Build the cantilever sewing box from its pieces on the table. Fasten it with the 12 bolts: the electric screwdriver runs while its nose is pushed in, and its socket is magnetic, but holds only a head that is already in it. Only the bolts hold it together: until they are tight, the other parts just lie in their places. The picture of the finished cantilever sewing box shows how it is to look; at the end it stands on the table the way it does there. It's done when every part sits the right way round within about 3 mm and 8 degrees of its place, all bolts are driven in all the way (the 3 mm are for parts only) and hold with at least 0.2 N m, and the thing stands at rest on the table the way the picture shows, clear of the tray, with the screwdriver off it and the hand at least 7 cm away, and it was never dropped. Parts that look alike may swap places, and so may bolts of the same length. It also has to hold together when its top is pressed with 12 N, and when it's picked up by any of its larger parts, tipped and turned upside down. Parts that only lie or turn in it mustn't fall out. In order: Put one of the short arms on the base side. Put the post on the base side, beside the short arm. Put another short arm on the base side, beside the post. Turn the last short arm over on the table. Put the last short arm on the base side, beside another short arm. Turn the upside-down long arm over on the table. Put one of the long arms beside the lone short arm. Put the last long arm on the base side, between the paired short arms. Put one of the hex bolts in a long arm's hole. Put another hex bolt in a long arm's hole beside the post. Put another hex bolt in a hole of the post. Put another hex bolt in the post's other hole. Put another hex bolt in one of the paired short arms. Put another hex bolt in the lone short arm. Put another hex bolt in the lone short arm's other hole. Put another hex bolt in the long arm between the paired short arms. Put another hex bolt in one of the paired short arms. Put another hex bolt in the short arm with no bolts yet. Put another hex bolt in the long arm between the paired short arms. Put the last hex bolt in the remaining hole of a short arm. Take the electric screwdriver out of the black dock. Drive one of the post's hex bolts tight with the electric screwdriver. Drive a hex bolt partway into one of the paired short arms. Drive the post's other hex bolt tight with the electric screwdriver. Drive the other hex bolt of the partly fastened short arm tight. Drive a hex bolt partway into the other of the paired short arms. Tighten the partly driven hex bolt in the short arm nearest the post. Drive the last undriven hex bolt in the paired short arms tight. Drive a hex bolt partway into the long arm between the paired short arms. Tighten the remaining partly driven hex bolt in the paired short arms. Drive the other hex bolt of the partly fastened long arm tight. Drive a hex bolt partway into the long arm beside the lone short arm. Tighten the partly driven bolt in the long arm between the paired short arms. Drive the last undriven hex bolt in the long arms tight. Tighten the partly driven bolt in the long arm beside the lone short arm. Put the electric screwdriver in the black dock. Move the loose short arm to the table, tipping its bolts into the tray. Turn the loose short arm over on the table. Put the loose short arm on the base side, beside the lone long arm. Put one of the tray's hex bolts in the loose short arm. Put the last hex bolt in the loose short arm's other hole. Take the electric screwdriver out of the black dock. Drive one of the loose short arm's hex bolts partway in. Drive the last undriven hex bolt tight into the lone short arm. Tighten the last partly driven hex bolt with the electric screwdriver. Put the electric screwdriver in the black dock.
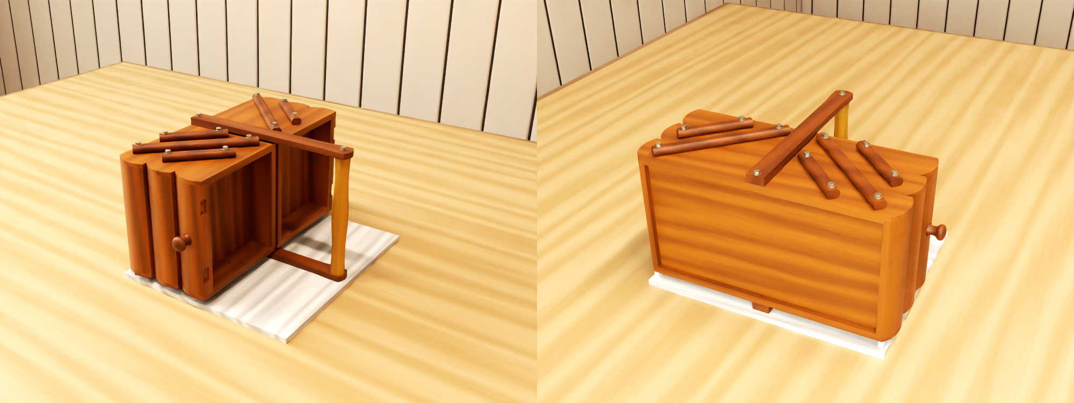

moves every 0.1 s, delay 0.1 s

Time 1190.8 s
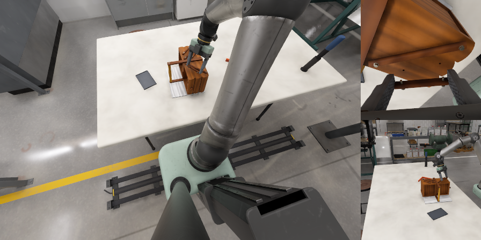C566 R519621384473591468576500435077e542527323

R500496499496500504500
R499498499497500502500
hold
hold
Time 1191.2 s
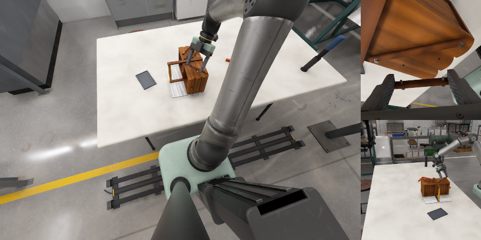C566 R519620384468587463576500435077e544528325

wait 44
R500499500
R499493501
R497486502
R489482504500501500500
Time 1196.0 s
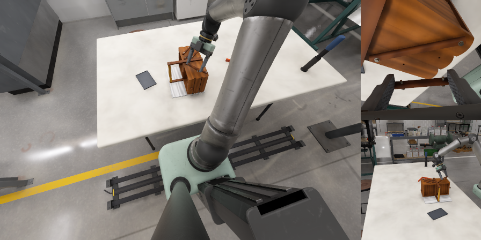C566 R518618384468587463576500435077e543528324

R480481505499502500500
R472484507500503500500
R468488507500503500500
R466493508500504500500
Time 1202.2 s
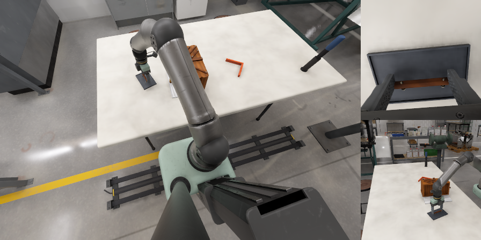C566 R440662405500600500553500415077e487557343

R500500500511500483500
R500499500511500483500
R500500500510500485500
R500501500508500487500
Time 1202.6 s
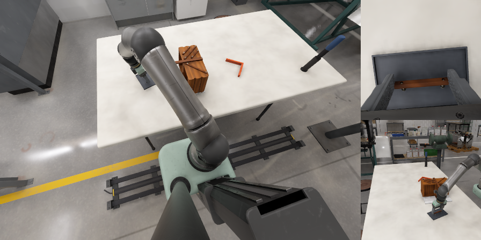C566 R440661405524596516553501415077e474559335

R501501500506500489500
R500500500506500491500
R500500500505499493500
R500500500503499495500
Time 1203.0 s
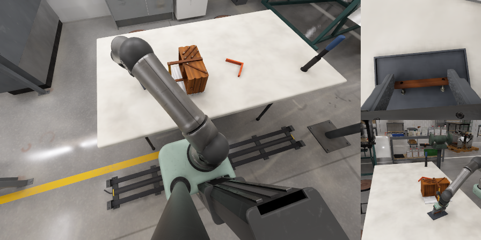C566 R440661405538589525554501416077e467563331

R500501500501500497500
R500501500
hold
hold
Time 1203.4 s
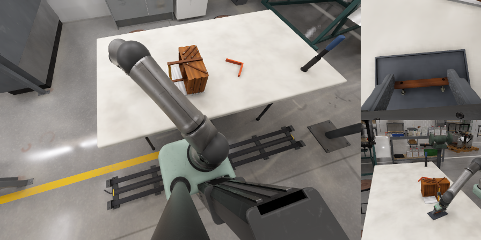C566 R440661405539588525553500416077e466563330

hold
hold
hold
hold
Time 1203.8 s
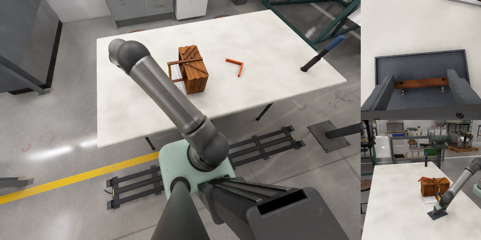C566 R440661405539588525554500416077e466563330

hold
hold
hold
hold
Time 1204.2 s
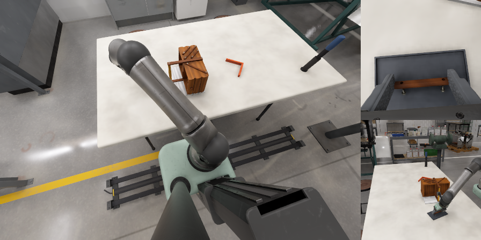C566 R440662405539588525554500416077e466564330

hold
hold
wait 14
R501499501
R502497502
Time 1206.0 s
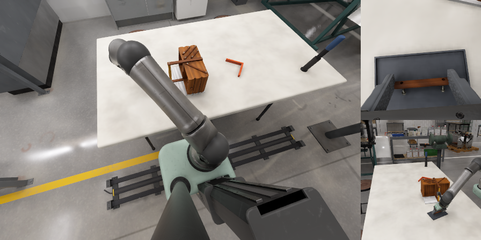C566 R441661405539588525554500416077e466563330

R503497502
R503497502
R502497502
R502496502e499500497
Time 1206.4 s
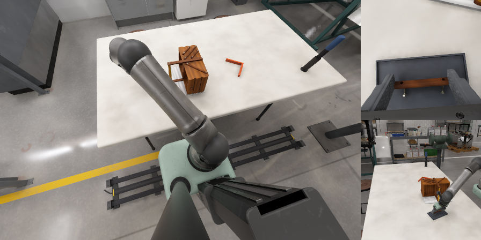C566 R442660406539588525553500416077e467563330

R502496501
R501496500
R502497501
hold
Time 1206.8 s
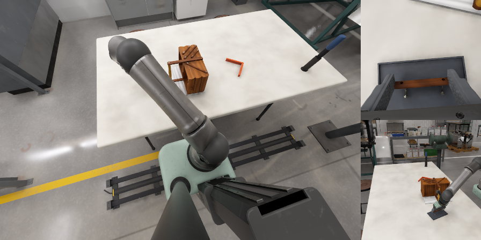C566 R442658406539588525554500416077e467561329

hold
hold
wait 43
R499494500
R499487498501501499500
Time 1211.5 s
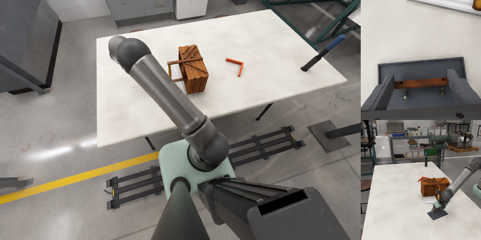C566 R442657406539588525554500416077e467561329

R499484489502503497500
R499486479503504495500
R499490472504506493500
R499494468504507491500
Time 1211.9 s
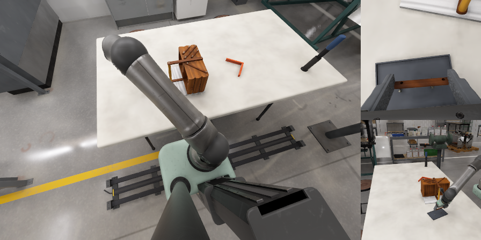C566 R442651398547584527548501412077e465557323

R499498467504507491500
R499500466504507491500
R499501467504507491500
R498503467504507491500
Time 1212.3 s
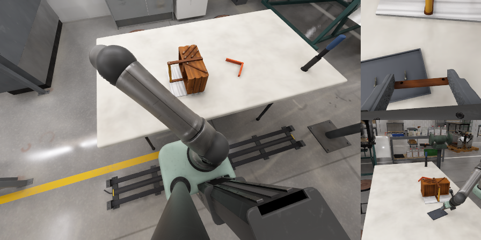C566 R442651384560575526539501408077e459558314

R499503467503507491500
R499504467502506491500
R499506468502506491500
R499509468503507491500
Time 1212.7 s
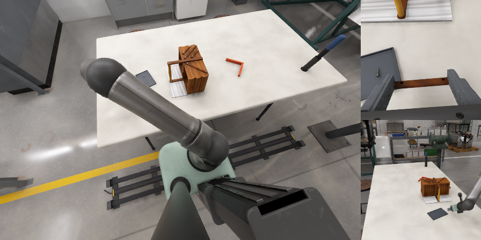C566 R441653369572565523530501405077e453561307

R499510472502506492500
R498511476501505493500
R499513483501504495500
R499514490501503497500
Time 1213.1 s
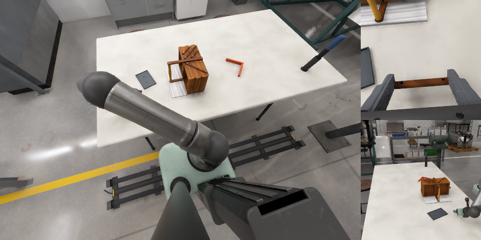C566 R441658359580557519522501403077e448568303

R500512496
R500510499
R500505500
hold
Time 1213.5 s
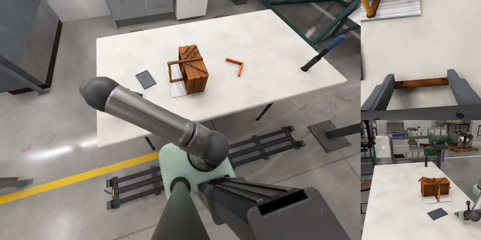C566 R440662358581556518521501402077e446571304

R500500500
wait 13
R500501500
R500502500
R500502500
hold
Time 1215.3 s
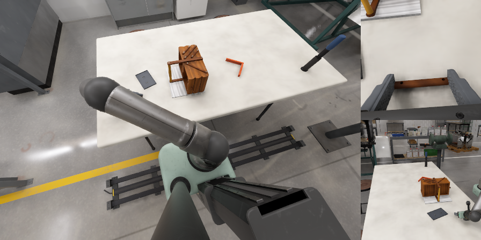C566 R440662358581556518521501402077e446571304

hold
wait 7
R500500500500500500516
hold
hold
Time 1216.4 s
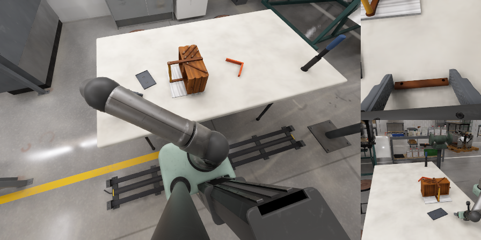C566 R440663358581556518521501402093e446571304

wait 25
R500497500
R500490500
R500485499500502501500
R500485498499507504500e507489501
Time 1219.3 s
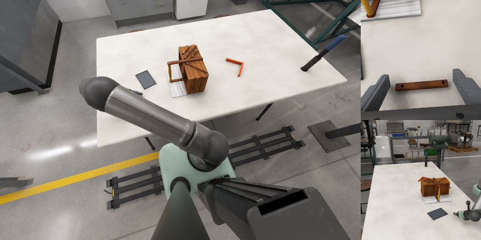C566 R440660358581556518521501402093e447568303

R501487497499513508500
R501490494499518512500
R501493493500523514463
R500496494501526515500
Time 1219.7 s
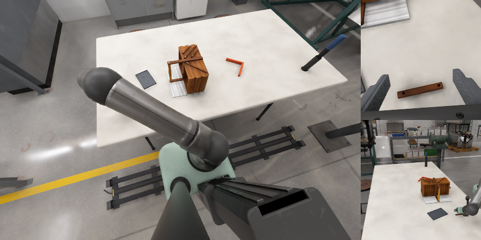C566 R441654355574567500499501400093e453561308

R499497495503526516500
R499497495505526516500
R499497495506527516500
R499498497507527515500
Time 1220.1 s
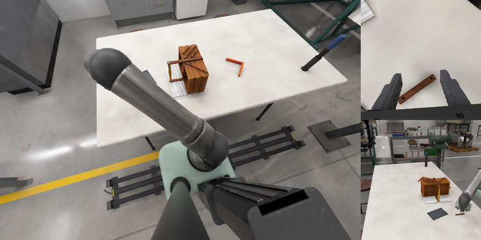C566 R441653353551583479460502409056e462551311

R498497498509527514500
R498497499511526513500
R499497500512526512500e518477486
R499498500512525511500
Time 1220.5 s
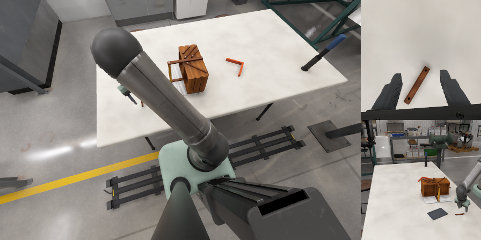C566 R440652352523595477426502433056e471540308

R500498500512523509500
R501497501511521506500
R501498501510518505500
R500499501509515504500
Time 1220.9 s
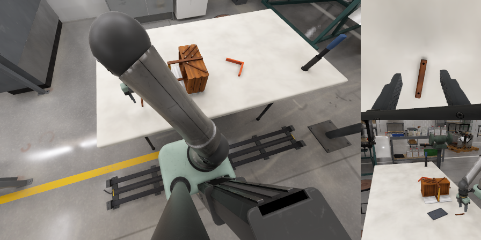C566 R440650353504600491406500465056e476533301

R501498501507512502500
R501499501505509501500
R500499501504505501500
hold
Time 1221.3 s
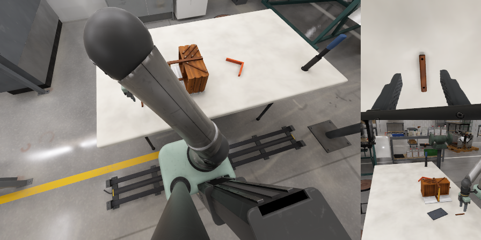C566 R441650353501600499402500478056e477531297

R500500500
R500500500500500500500
hold
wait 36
R500501501498500499467
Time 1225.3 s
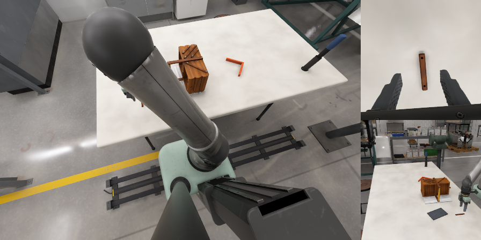C566 R440650353500600500402500479056e477531297

R500502502493500498500
R499503504488500497500
R498503507483500497500
R497504508478500496500
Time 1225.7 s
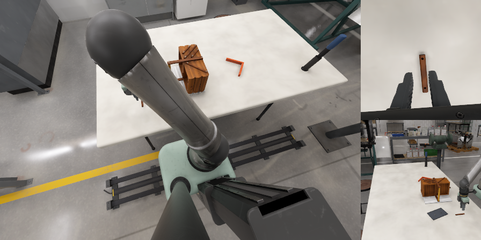C566 R440651355504598483402501479023e474536305

R496505510473500494500e482539544
R496506511472500494500
R497507512474500494500
R498507511477500495500
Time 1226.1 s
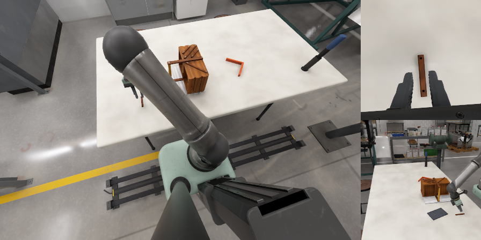C566 R439653359512586450402501478023e468555325

R497509509479501496500
R498512506484501497500
R499515503491500498500
R499515501496500499500
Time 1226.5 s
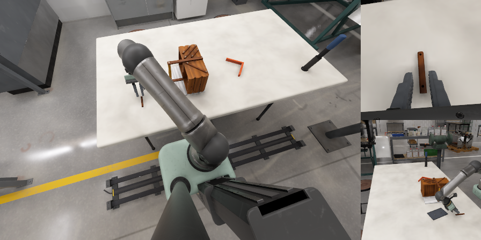C566 R438657363516568429402501478023e467573337

R499512501
R500508500
hold
hold
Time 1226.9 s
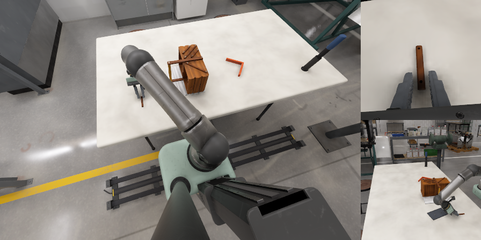C566 R437662363517567427402501479023e466576338

hold
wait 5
R500500500500500500497
R500500500500500500496
hold
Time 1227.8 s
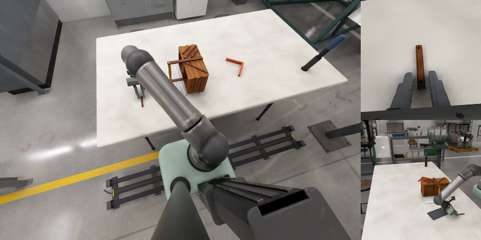C566 R437662363517567428402501479019e466576338

R500500500500500500497
hold
R500500500500500500497
hold
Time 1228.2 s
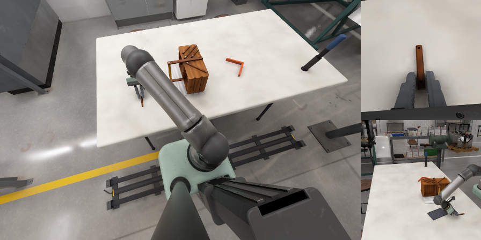C566 R437662363517567428402501479013e466576338

R500500500500500500497
hold
hold
hold
hold
R500500500500500500496
R500500500500500500509
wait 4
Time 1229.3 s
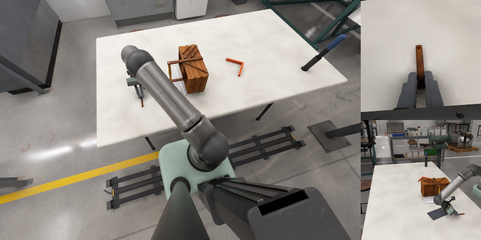C566 R437662363517567428402501479011e466576338

hold
hold
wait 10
R500498500503500501500
R500496500507501502500
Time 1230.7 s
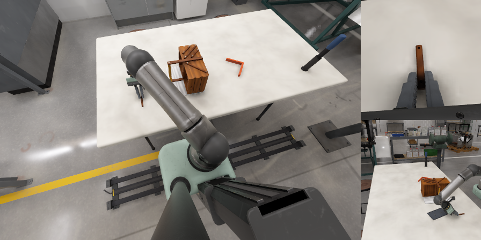C566 R437662363517567428402501479012e466575337

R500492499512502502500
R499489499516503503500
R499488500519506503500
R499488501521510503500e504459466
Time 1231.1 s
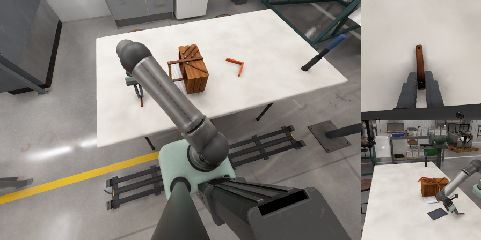C566 R437657363509583445401501485012e468559328

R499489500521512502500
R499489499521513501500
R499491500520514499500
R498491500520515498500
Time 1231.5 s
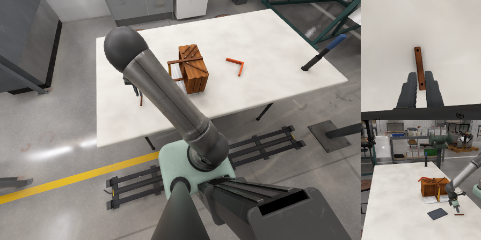C566 R437653362500595470400501502012e470544313

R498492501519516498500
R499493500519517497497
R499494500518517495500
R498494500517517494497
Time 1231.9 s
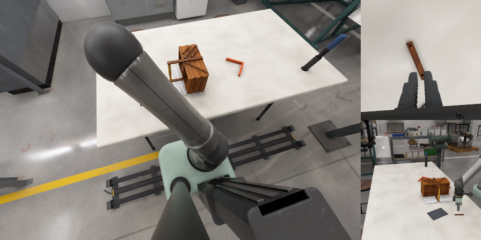C566 R436650362501600501405501530005e469537297

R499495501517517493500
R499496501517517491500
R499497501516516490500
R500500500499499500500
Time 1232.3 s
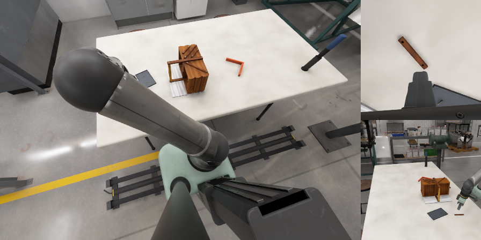C566 R436648363514597522414501551000e460542281

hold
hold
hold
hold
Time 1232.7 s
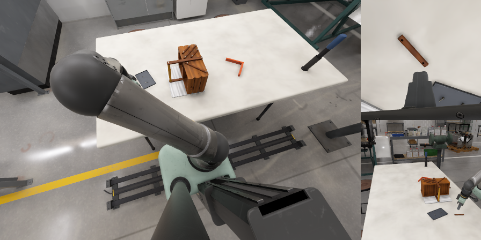C566 R436648363511598519412501548000e464540286

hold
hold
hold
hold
